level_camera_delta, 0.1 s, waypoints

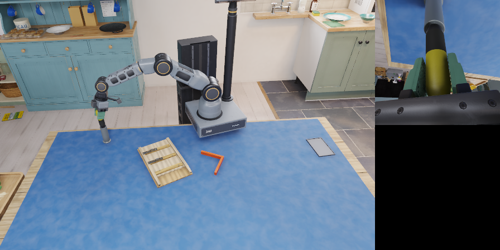R -520 890 1260, -26 95 -15, 55 2 -83, 32. Base. Camera 1085, -2 61 79, 100 3 0

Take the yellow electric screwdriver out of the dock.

R500460500499499500468
